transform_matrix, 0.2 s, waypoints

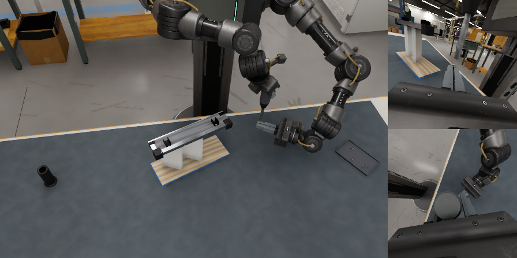R 437 209 294, -36 37 -86, 71 70 1, 37. L 441 211 108, -27 -96 0, -96 27 0, 2. Base. Camera 1267 30 1099, -62 -6 -78, -10 99 1
right matrix: -0.607 0.709 -0.358 0.437 0.603 0.705 0.374 0.209 0.517 0.011 -0.856 0.294; gripper: 0.037
left matrix: 0.001 -0.964 -0.266 0.441 0.005 0.266 -0.964 0.211 1.000 0.000 0.005 0.108; gripper: 0.002
base: 0.000 0.000 0.000

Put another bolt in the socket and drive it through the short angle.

right matrix: -0.609 0.712 -0.351 0.437 0.602 0.702 0.380 0.209 0.517 0.020 -0.856 0.295; gripper: 0.027
left matrix: 0.002 -0.964 -0.264 0.441 0.004 0.264 -0.964 0.212 1.000 0.001 0.004 0.108; gripper: 0.000
